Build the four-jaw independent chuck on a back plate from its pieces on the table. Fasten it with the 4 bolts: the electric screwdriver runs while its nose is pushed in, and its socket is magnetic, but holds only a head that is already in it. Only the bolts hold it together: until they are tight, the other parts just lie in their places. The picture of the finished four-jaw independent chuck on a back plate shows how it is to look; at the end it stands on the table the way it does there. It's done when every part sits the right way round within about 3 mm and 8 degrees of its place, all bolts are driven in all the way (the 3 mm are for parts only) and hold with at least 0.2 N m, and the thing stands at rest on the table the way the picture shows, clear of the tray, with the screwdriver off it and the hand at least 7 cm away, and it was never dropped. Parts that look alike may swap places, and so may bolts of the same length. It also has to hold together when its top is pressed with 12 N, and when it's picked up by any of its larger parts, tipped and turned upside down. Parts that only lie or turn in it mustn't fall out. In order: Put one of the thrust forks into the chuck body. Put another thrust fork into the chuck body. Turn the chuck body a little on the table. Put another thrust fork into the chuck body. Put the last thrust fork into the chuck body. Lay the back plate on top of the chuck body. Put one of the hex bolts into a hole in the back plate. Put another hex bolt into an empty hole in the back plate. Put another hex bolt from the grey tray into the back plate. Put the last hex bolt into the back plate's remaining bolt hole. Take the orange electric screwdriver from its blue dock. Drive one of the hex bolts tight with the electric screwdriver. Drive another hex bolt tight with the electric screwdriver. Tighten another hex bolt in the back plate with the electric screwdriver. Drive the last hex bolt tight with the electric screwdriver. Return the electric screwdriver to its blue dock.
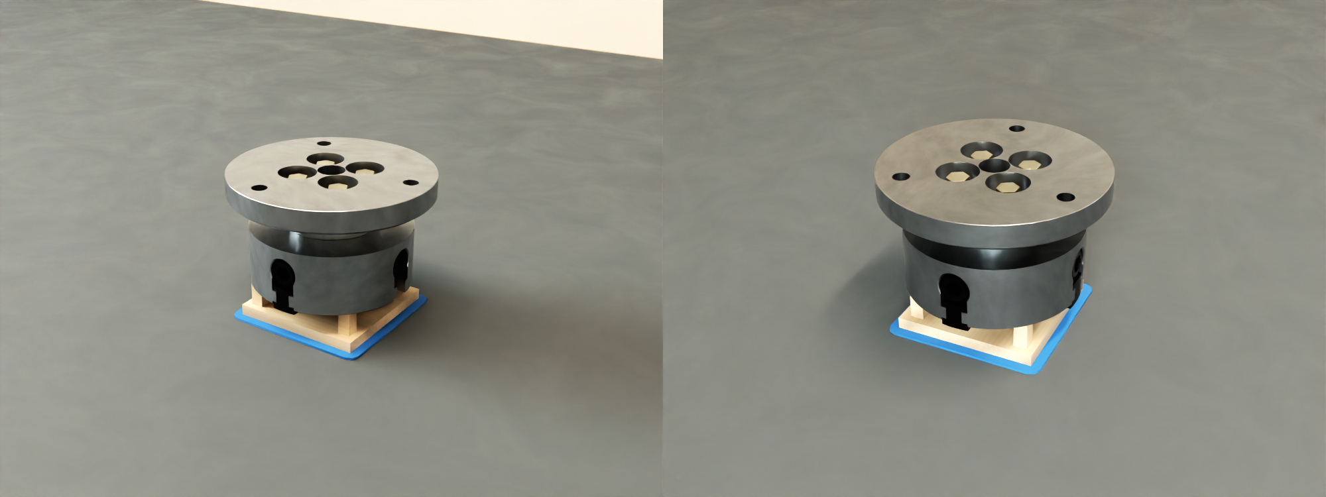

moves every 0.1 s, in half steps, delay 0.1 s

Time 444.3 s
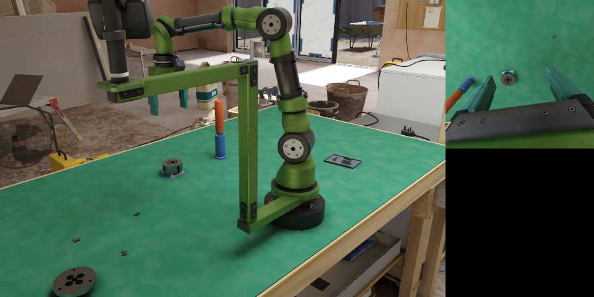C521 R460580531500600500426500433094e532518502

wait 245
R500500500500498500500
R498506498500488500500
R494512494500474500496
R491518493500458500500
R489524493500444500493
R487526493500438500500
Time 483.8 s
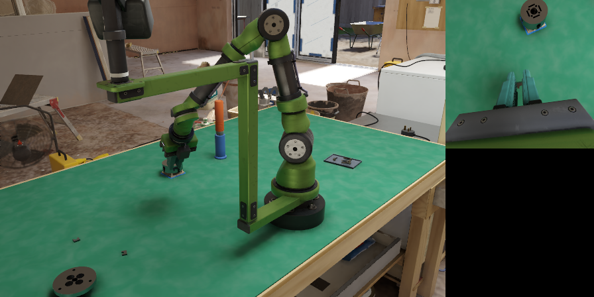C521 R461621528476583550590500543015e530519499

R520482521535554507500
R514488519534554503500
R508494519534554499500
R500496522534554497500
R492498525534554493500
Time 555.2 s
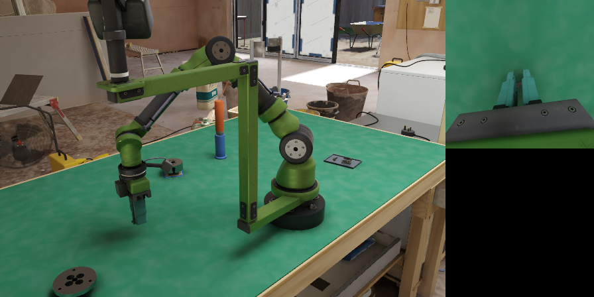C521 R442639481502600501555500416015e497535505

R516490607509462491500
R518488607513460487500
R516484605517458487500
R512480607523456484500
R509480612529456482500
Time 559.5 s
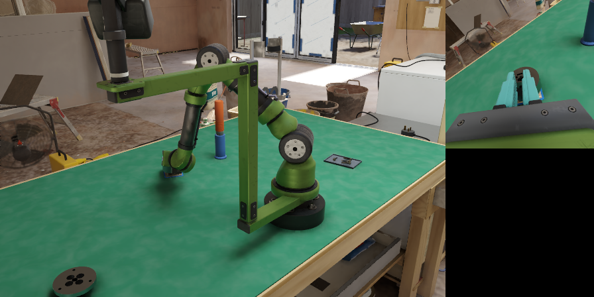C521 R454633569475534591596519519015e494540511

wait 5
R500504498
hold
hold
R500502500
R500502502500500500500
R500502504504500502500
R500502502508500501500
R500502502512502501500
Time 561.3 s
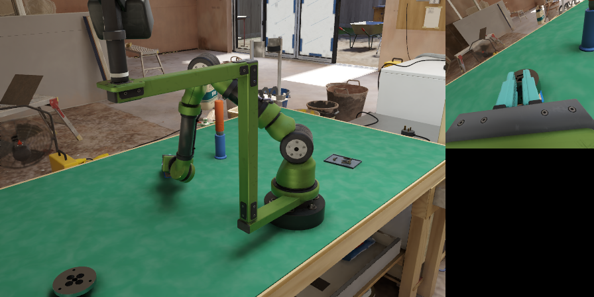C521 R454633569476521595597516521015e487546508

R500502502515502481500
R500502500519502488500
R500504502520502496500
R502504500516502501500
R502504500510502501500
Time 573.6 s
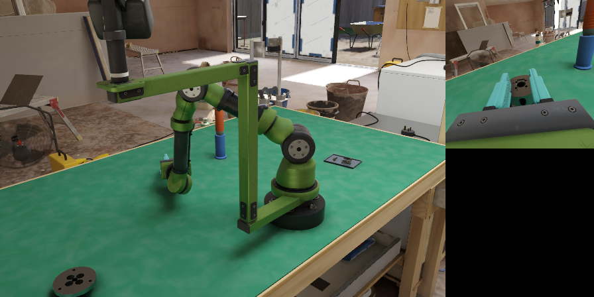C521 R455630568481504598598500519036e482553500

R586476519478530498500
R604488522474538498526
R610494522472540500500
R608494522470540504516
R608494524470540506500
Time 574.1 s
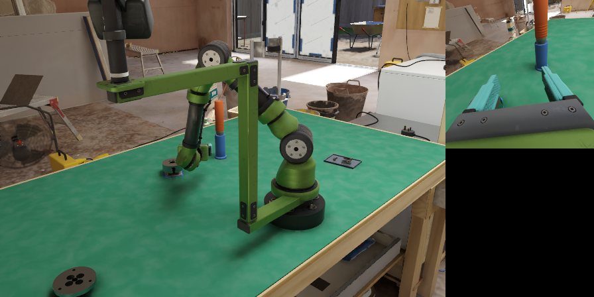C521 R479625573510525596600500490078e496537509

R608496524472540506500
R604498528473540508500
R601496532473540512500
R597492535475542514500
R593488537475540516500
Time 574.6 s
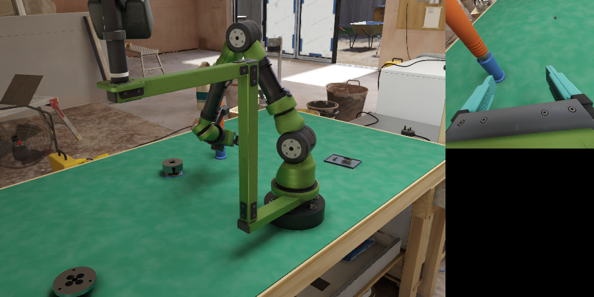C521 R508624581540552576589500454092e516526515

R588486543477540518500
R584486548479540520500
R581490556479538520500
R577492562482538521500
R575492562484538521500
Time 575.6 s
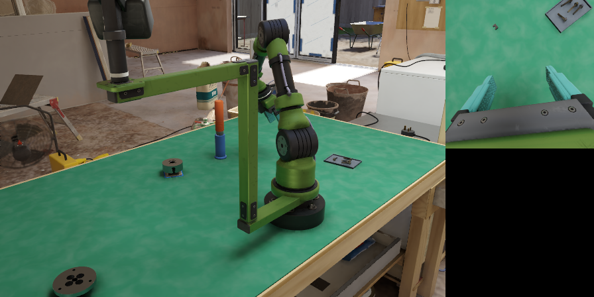C521 R554618611544589515532500405092e536528535

R573488561496536528500
R573490563498538528500
R575492562500538528500
R577494560502538528500
R570498553504534524500
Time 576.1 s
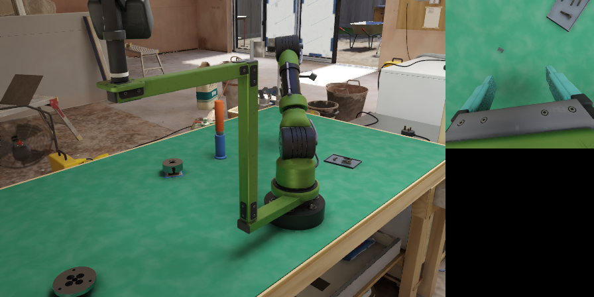C521 R575616628520598498496499400092e550542554

R560502547506530520500
R547514540505524516500
R533534532505518512500
R518540521505510508500
R509530509
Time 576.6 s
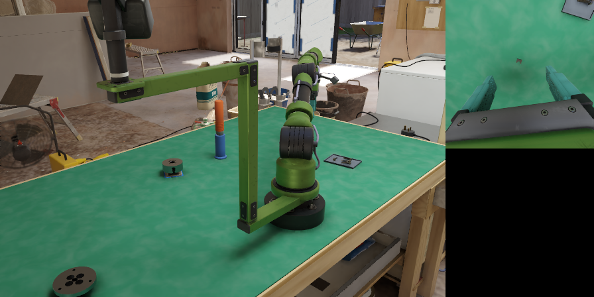C521 R589619639501600499470499405092e565565566

R502516502
R500506500
hold
hold
hold
hold
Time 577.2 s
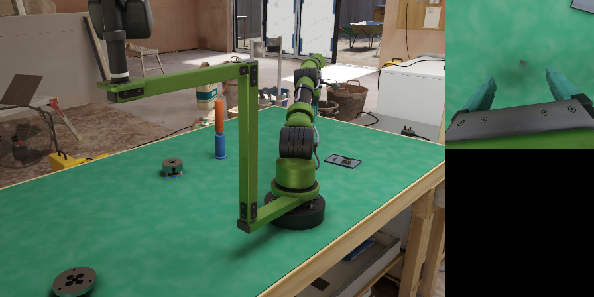C521 R590624640500600500469500405092e566567566

hold
hold
R500500500500502500500
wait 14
R500502500500500500494
R500510498500508500500
R500520496500518500477
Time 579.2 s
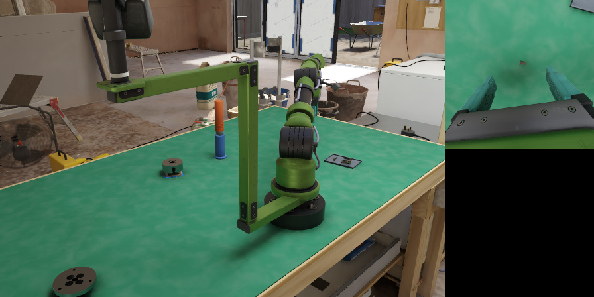C521 R590624640500600500467500406092e566567566

R500532494500528500500
R500542494500536500468
R500544494500536500500
R499538492500532500500
R498526494500524500500
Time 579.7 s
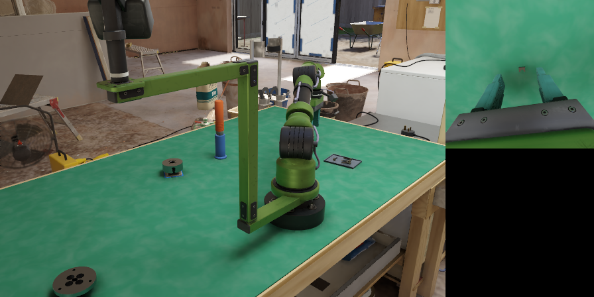C521 R590634639500600500441500419060e565565566

R498514496500514500500
R500508498500506500500
hold
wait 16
R500502500500500500485
R500510498
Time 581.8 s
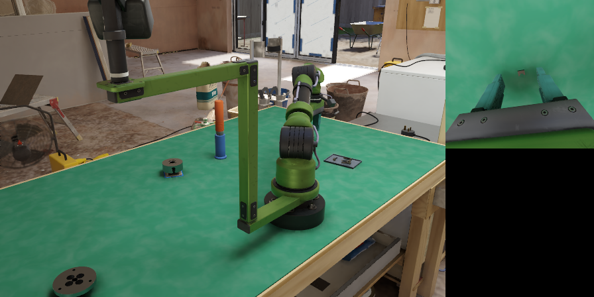C521 R590637638500600500434500425060e565565566

R498522498500500500467
R498532500
R498538500
R500534500
R502526498
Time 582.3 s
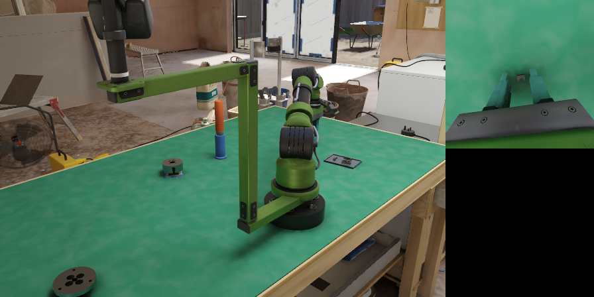C521 R590644638500600500434500425029e565567567

R502518498
R500514500
R500508500
hold
hold
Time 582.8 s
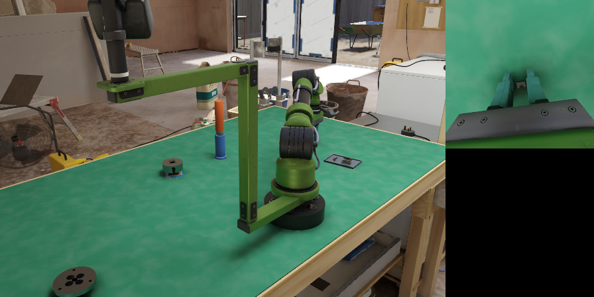C521 R590648637500600500434500425027e565568567

R500502500500500500473
hold
hold
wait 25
R500496500
R498486500
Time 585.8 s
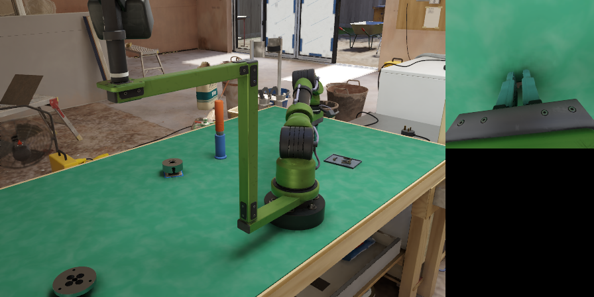C521 R590649637500600500434500425015e565568567

R490464499500496500500
R473442492500490500500
R453432484500482500500
R434436475498476500500
R425440468498472498500
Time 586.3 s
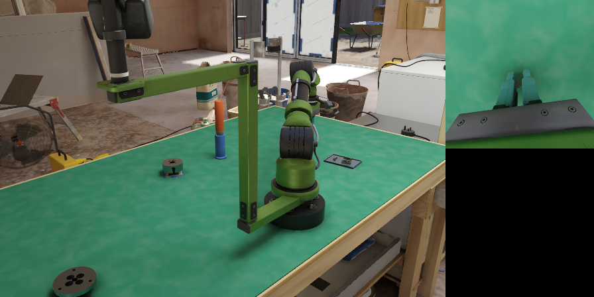C521 R584637636500600500440500420015e561559564

R423442462498468498500
R424444458498466500500
R424446458498466500500
R424448458498466498500
R424452458498464496500
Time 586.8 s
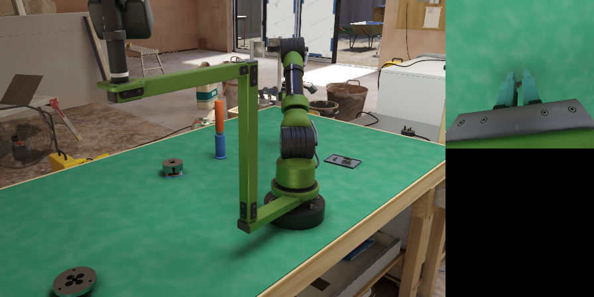C521 R563621625501600500466500406015e551540552

R424456456498462496500
R428458451500462494500
R428460449499460492500
R428460451499458492500
R426464452499456490500
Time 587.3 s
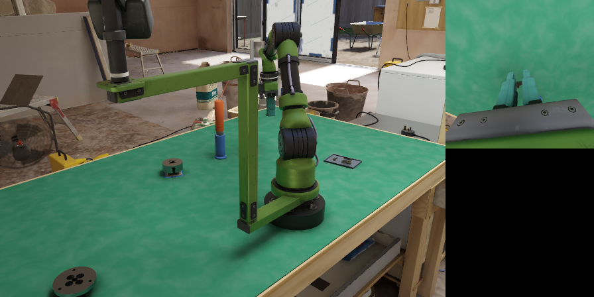C521 R543609612507600501503500400015e544529538

R424468452501454488500
R422474452505450484500
R422480454507448481500
R417486458511448481500
R409490465515446481500
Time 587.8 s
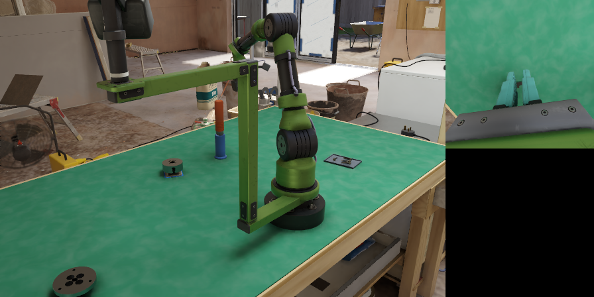C521 R521601599518598510547500412015e538522524

R407498471518446479500
R410508473522448478500
R412516475527450482500
R412522479531450484500
R410528481533452483500
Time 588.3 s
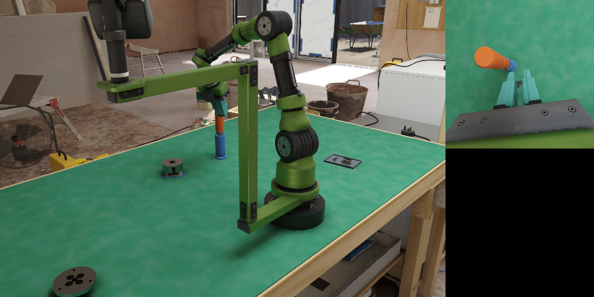C521 R496601591525588540584500446015e533521517

R410532481535456487500
R410538479537458491500
R410546475538458493500e447522512
R413550471540460495500
R417552468540462499500
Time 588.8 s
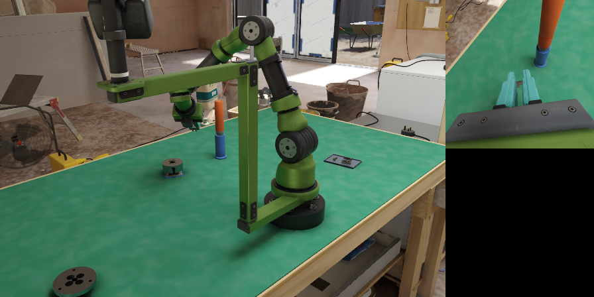C521 R471611584510566575599500487015e521524517

R425552470538464501500
R436550473534470503500
R452546478526476504500
R471544486516484503500
R485536493
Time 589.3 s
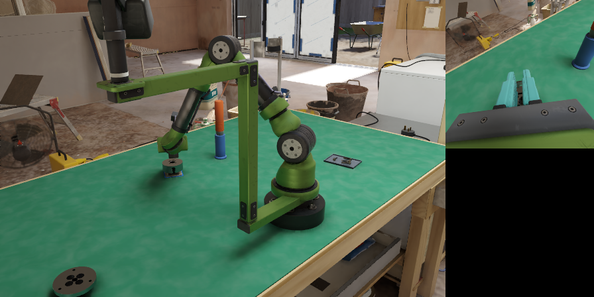C521 R452625577484538591598500517015e500536518

R494526498502498502500
R500516500
hold
hold
R500500502
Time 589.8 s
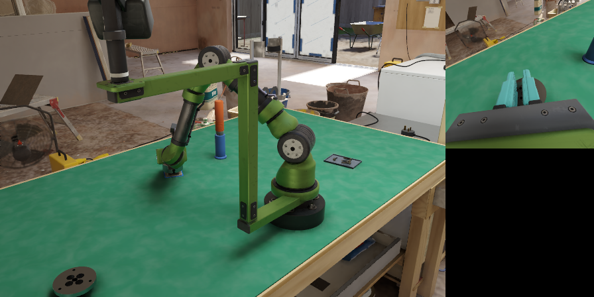C521 R450632576480534592598500521015e494542518

hold
hold
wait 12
R502502502500500504500
R506504506497500514500
R511506507494502523500
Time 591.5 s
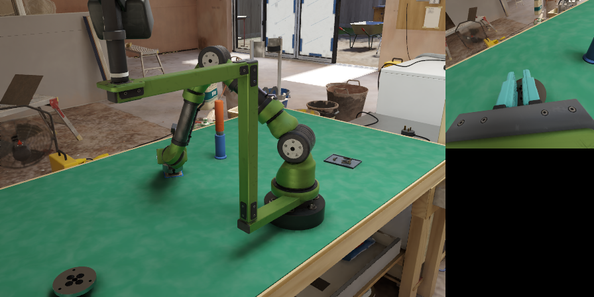C521 R451632576480534592598503521015e494542519

R508506505494500523500
R504504504497500518500
R502504504499500510500
R502504502
R502504500
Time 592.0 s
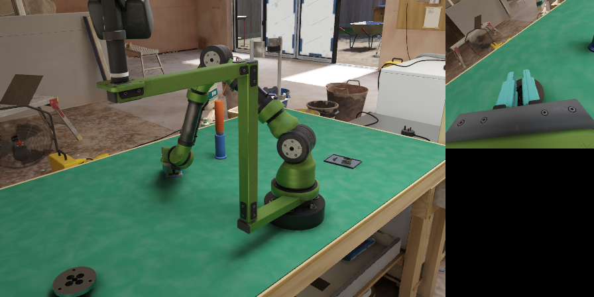C521 R452633578475533591596519520015e496542521

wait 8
R500502500
hold
R500500502502502500500
R500500502508502501500
R500500502512502503500
R500500504516502503500e478522498
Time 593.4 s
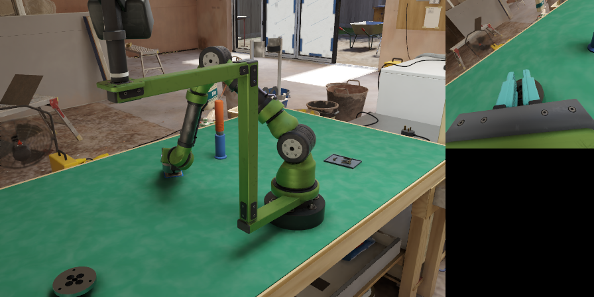C521 R453633578475531592596519520015e494543521

R502500504516502499500
R504500504511502493500
R502500506511502485500
R500502504512502479500
R498502504517502481500
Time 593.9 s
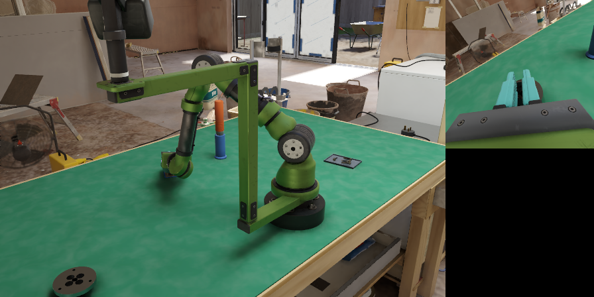C521 R453633577477521595597512521015e489547518

R498502502519502486500
R500502502520502494500
R500500502518500501500
R502500502512500503500
R502500500506502502500
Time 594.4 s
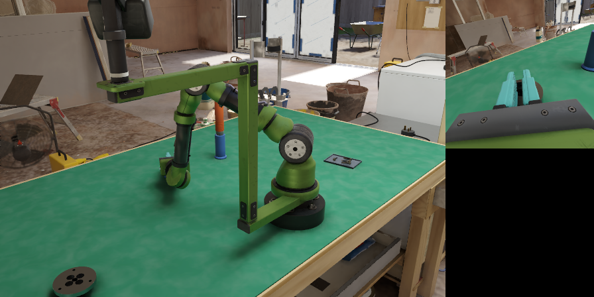C521 R452634576479507598598500521015e483554513

R502500500504502500500
hold
hold
R502500500500500500500
hold
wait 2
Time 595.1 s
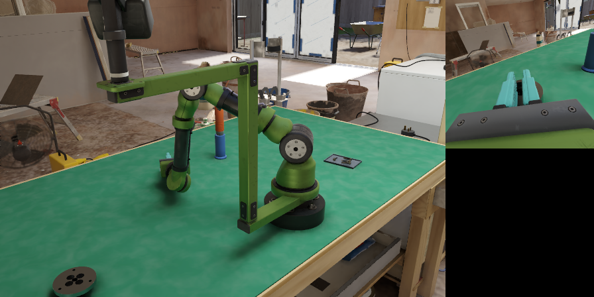C521 R452634576480503598598500520015e481556512

hold
hold
hold
hold
R500500500
R500498500500500500521
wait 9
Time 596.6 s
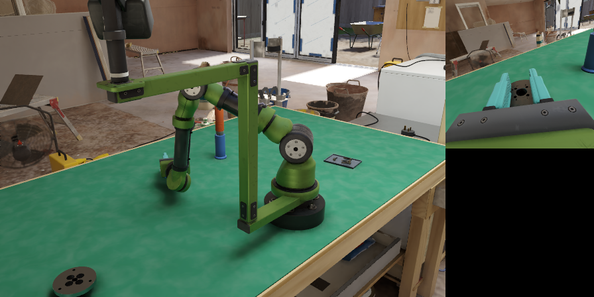C521 R452633576480503598598500520036e481556512

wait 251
R500496500
R500484500
R497474492498506500503
R492468473492520499500
R486470447484532499508
R484486423478544500500e504488478
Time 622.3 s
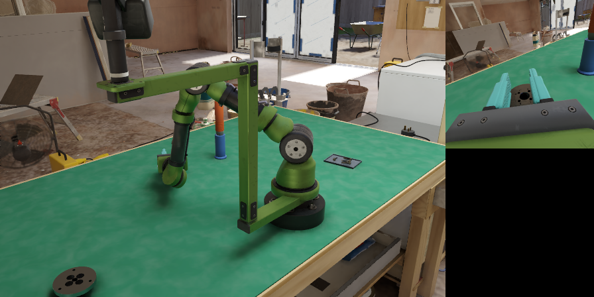C521 R452628574487506599599500514036e484551510

R485500409474552500508
R491504404474554504500
R494502402474554506505
R497502406473556508500
R497502412475556512505
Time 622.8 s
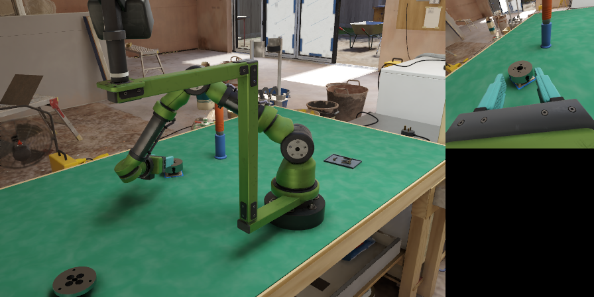C521 R448627549532529590594500466054e482552503

R498502418479554516500
R498500420479554518505e486524499
R496500424481556520500
R492502426484556521505
R490502427486556523500
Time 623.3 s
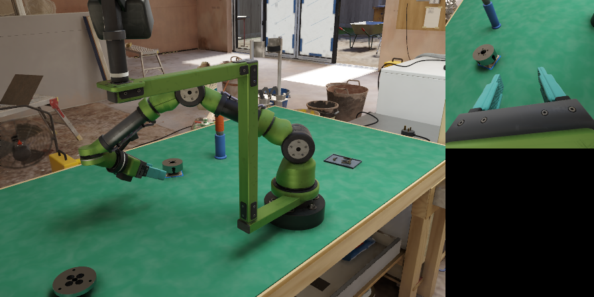C521 R447627525565554554564500423064e478559500

R490502427488556523505
R486502427492556525500
R482502427494556527506
R478502429496556526500
R472502428498554526505e512484525
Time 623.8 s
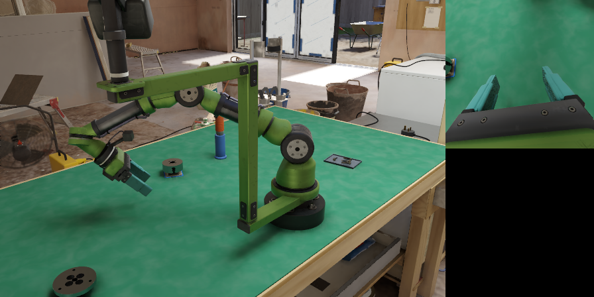C521 R443627504567574511516500401080e478560505

R468502422502554528500
R463500417504556528505
R459502413508556525500
R457502411510556525503
R457502409512554525500
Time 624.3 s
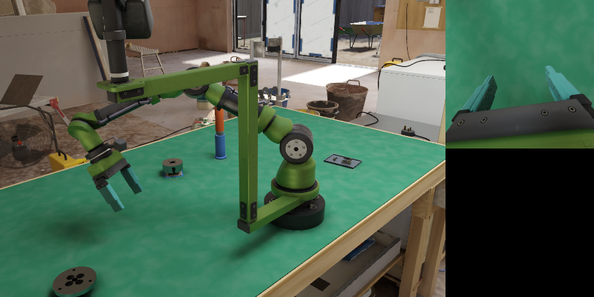C521 R434628482544588484464501407090e481554506

R459504407516552523500
R461504407518550521500
R463504407518548519500
R469504408517546517500
R473504408519544515500e499512434
